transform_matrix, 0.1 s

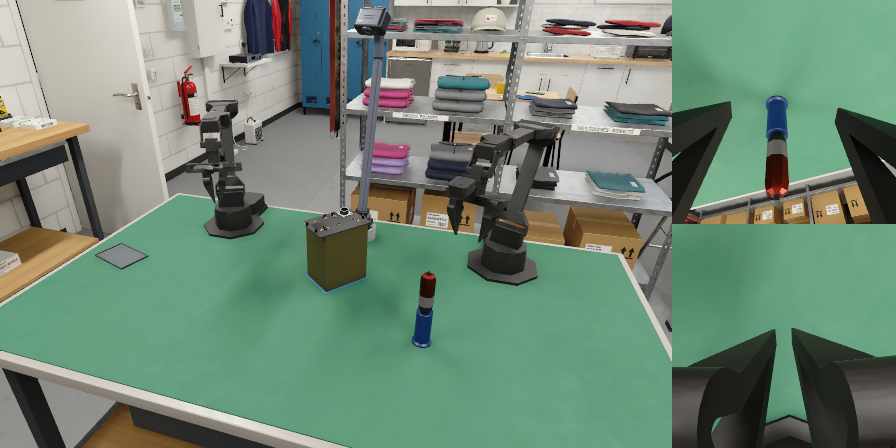R 341 -344 1001, 24 11 -96, 43 -90 1, 9. L 333 347 995, 25 -7 -96, 45 89 5, 62. Camera 1341 318 1507, -85 -26 -45, -29 96 0
right matrix: 0.868 0.433 0.242 0.341 0.419 -0.901 0.108 -0.344 0.265 0.007 -0.964 1.001; gripper: 0.009
left matrix: -0.854 0.455 0.253 0.333 0.452 0.889 -0.074 0.347 -0.258 0.051 -0.965 0.995; gripper: 0.062

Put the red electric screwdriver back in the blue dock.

right matrix: 0.869 0.433 0.241 0.341 0.419 -0.901 0.108 -0.344 0.264 0.007 -0.965 1.001
left matrix: -0.878 0.414 0.240 0.331 0.402 0.910 -0.101 0.348 -0.261 0.008 -0.965 0.997
